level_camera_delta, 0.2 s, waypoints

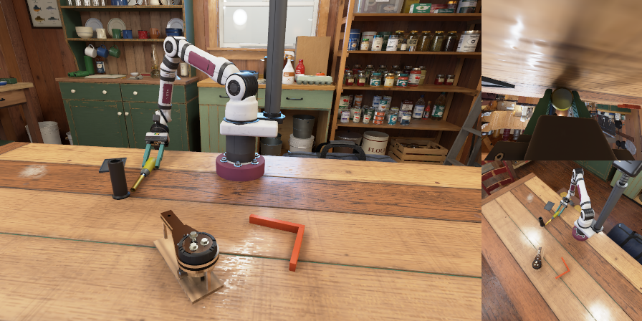R -313 380 878, 0 51 -86, 100 1 0, 34. Camera 395, 0 38 93, 100 -1 0

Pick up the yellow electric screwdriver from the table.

R500499500500500500490
